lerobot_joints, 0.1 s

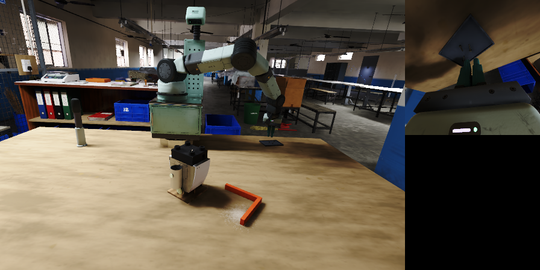R joints -60 73 46 88 -50 33 -37, -57 533 52, -30 12 -95, -38 -92 0, 8. Camera 1076 125 413, -95 1 -32, 0 100 4
{"j1.pos": -60.3, "j2.pos": 72.8, "j3.pos": 45.9, "j4.pos": 88.0, "j5.pos": -50.3, "j6.pos": 32.9, "j7.pos": -37.0, "grip.pos": 9}

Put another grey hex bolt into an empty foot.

{"j1.pos": -60.4, "j2.pos": 73.2, "j3.pos": 45.8, "j4.pos": 87.6, "j5.pos": -50.3, "j6.pos": 33.2, "j7.pos": -37.3, "grip.pos": 10}
